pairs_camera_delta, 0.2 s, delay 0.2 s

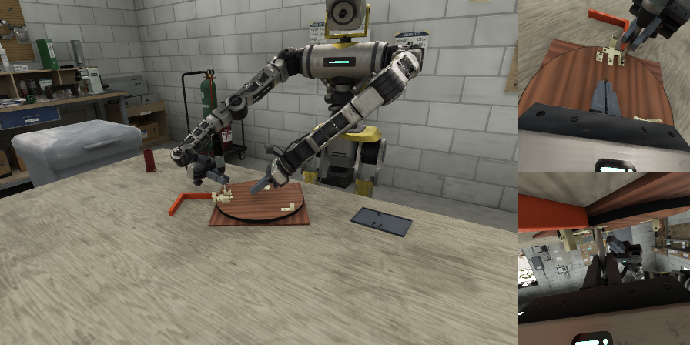R -118 24 1045, 81 40 -43, 56 -31 77, 12. L -16 58 1013, -76 59 28, 5 -37 93, 2. Base. Camera 481, -4 -93 -37

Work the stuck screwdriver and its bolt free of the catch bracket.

R: position x=-2 y=+0 z=-3 rotation rx=-0.5 ry=+0.2 rz=+0.4 grip=-2 | L: position x=+0 y=+0 z=+0 grip=-2 | base forward=+0 left=+0 turn_left=+0.0
